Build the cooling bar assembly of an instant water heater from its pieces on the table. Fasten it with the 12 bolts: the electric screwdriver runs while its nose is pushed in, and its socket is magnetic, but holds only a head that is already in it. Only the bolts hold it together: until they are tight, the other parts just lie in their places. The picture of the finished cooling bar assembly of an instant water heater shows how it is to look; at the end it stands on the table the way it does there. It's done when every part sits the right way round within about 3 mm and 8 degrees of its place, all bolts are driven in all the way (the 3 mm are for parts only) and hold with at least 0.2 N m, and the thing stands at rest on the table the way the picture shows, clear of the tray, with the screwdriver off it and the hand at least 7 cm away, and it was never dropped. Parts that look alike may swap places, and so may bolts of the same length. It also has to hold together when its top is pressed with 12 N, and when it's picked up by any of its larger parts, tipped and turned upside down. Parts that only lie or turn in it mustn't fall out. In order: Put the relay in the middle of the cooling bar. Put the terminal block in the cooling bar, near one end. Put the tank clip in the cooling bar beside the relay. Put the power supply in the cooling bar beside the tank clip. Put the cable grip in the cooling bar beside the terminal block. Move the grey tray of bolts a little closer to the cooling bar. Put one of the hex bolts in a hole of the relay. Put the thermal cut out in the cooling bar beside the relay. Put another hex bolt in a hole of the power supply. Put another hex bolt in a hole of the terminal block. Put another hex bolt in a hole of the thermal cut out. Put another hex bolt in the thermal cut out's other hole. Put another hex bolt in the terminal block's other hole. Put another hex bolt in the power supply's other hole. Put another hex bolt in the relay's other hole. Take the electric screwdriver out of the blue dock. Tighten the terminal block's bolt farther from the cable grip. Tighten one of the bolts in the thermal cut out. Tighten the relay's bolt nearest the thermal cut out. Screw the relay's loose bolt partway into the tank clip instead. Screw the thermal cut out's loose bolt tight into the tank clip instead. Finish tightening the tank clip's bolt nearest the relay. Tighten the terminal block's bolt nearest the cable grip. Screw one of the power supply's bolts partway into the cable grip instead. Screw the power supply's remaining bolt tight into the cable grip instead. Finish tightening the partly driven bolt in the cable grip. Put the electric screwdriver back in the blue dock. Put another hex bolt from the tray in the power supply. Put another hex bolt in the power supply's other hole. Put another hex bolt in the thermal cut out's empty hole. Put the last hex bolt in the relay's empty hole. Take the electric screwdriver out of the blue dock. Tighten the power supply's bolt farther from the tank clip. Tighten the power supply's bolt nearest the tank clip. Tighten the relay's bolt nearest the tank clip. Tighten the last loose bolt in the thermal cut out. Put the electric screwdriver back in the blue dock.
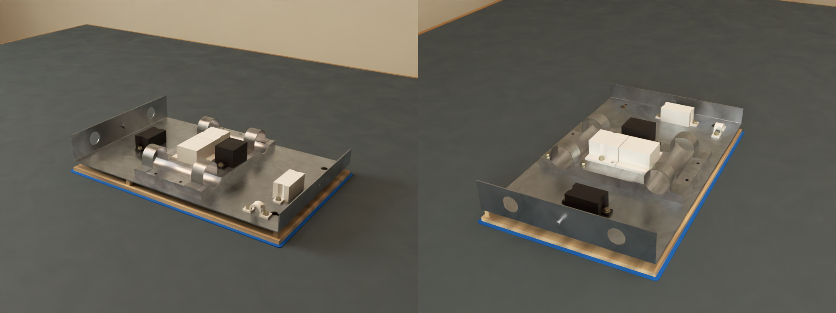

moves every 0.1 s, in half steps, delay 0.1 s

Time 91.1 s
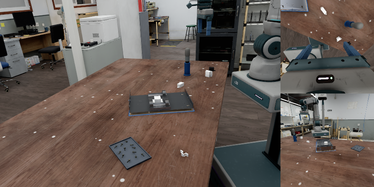C524 R586552557500600500488500599110e660470515

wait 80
R500490500
R502474502500498498500
R504476508502496494500
R509500516503490486500
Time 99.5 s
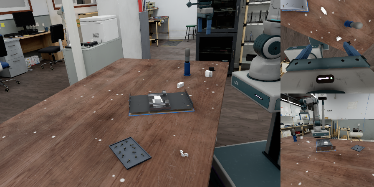C524 R586550557501600500488500599110e660470515

R513532523505486478500
R515562529507482472500
R520580533511478469500
R520588533513478469500
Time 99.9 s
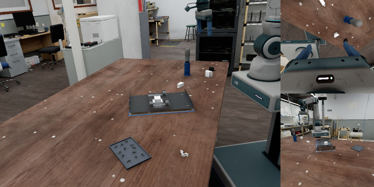C524 R589555562515599504478499598110e651470516

R522586531515478469478
R520586531515478471500
R520586533513480471460
R522588535513480469477
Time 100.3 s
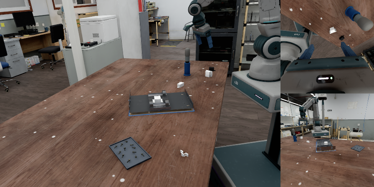C524 R593574569535592518462497593088e634472517

R522590537513480469474
R522592537513480471500
R522592537513484473500
R520588533511486479500
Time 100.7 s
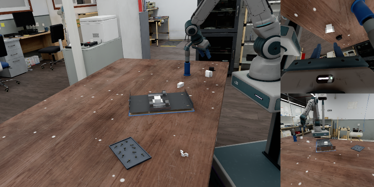C524 R598593576551580531449499586043e611481519

R517578525509488486500
R513566517506492492500
R506550510504496496500
R502534504
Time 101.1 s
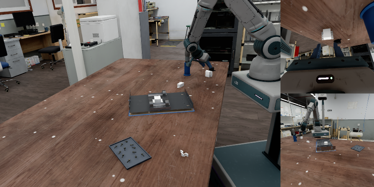C524 R601610582557571541442500581043e593493520

R500520500
R500508500
hold
hold
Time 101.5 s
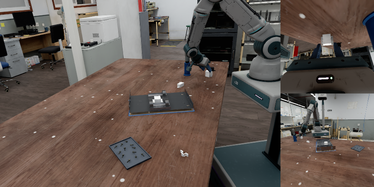C524 R602615583557571542441500581043e588497521

hold
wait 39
R500502500
R504512502500498500500
R506522504
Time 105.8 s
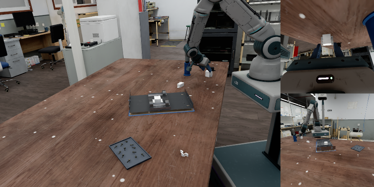C524 R602616583557571542441500581043e588497521

R506522504500498500500
R506518504500498500500
R506516504
R504514504
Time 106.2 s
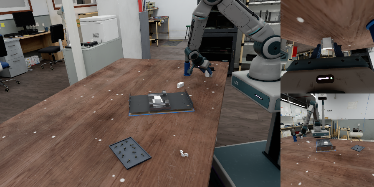C524 R603620584557571543440500580043e585500521

hold
R500502500
hold
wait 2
R500500500500500500494
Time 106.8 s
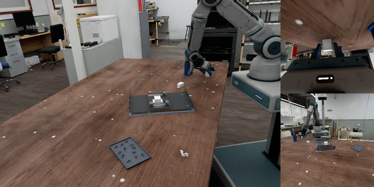C524 R603622584557571543440500580043e584502522

hold
R500500500500500500494
hold
R500500500500500500494
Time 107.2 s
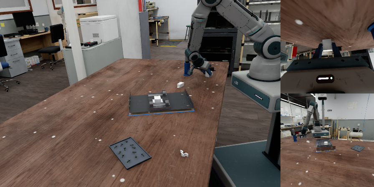C524 R603622584557571543440500580033e584502522

hold
R500500500500500500494
hold
R500498500
R500488500
R500476500
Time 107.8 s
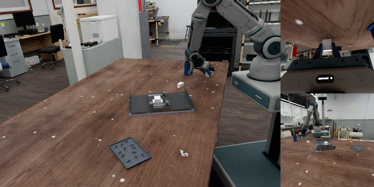C524 R603621584557571543440500580030e584502522

R500474500
R500480500
R500490500
hold
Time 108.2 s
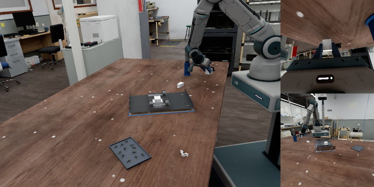C524 R603617584556571543440500580030e587498521

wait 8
R498492498
R494478494496498502500
R481470485492494508500
R465476470485490515500
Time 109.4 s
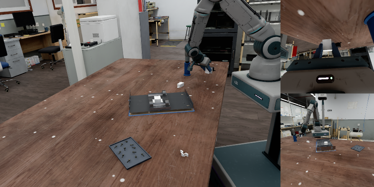C524 R602615583556571542440500580030e590496521

R450488456479484519500
R444494453477482521500
R443496449475482523500
R439498445475482523500
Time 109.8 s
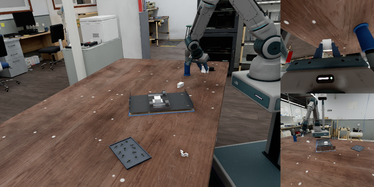C524 R593611575542583537431502573030e600487521

R437500443473482521500
R437498443471482517500
R439496445469482516500
R439496445467482512500
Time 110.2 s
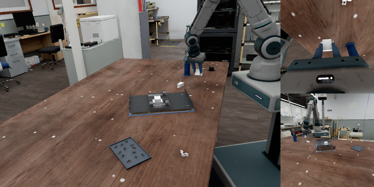C524 R580611563525594524422505562030e608483523

R437496445466482510500
R435496445467482512500
R435498445467484512500
R437498445467484512500
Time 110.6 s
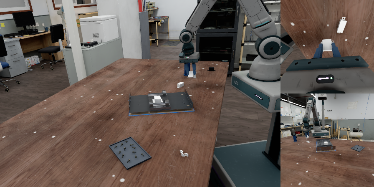C524 R567610551515599504414511549030e609483528

R437498445467482514500
R437498445467482516500
R437498445467484516500
R439496443469484516500
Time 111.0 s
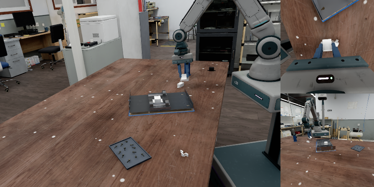C524 R554609540506598482407512535030e607486536

R439496443469484518500
R437496441469484518500
R433498441469484518500
R429496435469484516500
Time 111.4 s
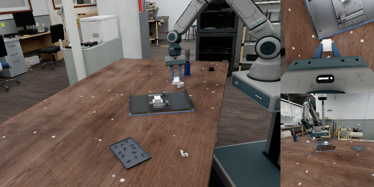C524 R541608527499592461402508521030e603492544

R425496432469484514500e453554530
R419496430468484510500
R421500434470484505500
R431506439474486503500
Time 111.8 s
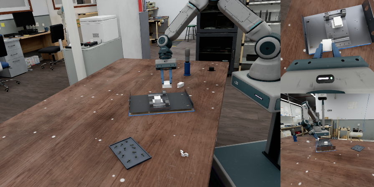C524 R525607513497581441400502508030e593503550

R448516450480490503500
R466528464488496503500
R483532477494498500500
R493528486
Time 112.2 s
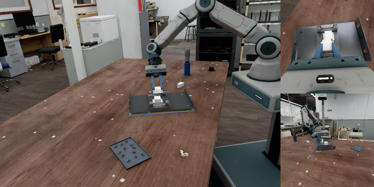C524 R513611503501571430400500500030e583516552

R498520494
hold
R500502500
hold
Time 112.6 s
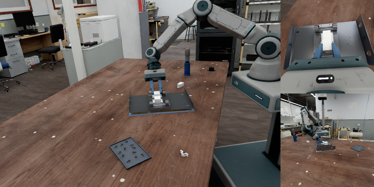C524 R512615501501570429400501499030e581520552

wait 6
R500504498
R500508496500500502500
R500510496
R500506498
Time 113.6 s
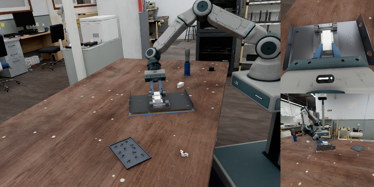C524 R512616500501571429400500499030e580520552

R500504498
R500504500
R500504500
R502506500
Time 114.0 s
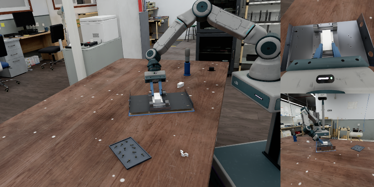C524 R512617500500571429400500499030e580521552

hold
hold
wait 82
R502504500502500498514
R502504500502500498506
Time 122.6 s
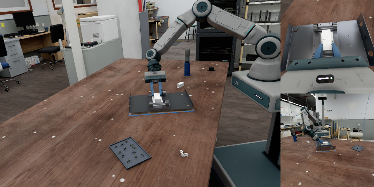C524 R512617500500570429400500499030e580521552

hold
R500500500500498500494
hold
hold
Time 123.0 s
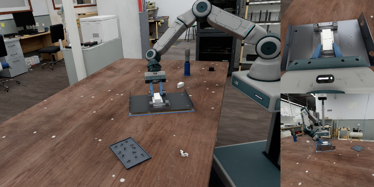C524 R512618500501571429400500499038e580521552

R500494500
R500474506500502500500
R505458516500506500500
R516454531504514500503
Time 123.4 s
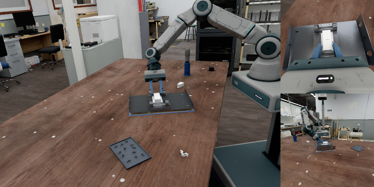C524 R512614501500571429400500500038e580520552

R524462543506524500500
R532474549508532500497
R536486550508536498500
R538494550508538496500
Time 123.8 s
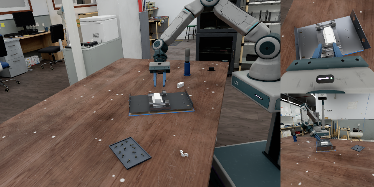C524 R518607510487574434402500519036e590509554

R538498550508538496497
R538500550508536496500
R538500550508536498500
R541502552506538498500e548466500
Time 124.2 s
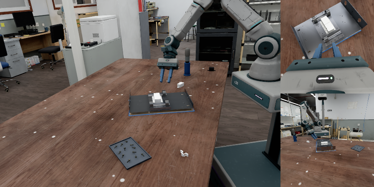C524 R526607521473578444411501545033e602499555

R543508552506536498500
R543524554504534498500
R539538552504530498500
R530546539502520498500
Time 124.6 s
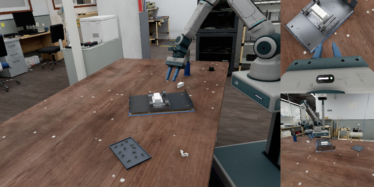C524 R535610532460580456426500567033e612494557

R517544521502510498500
R506534510
R502522504
hold
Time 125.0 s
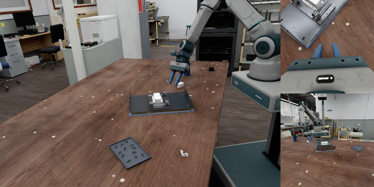C524 R538618536458581459431500572033e613498565

R500504500
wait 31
R500498500
R500484500
R502464500
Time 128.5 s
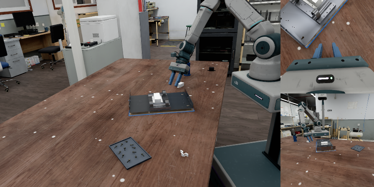C524 R538619536458581459430500572033e613499566

R506460502504500496500
R510466508510500490500
R515480515517500483500
R521492521521500477500
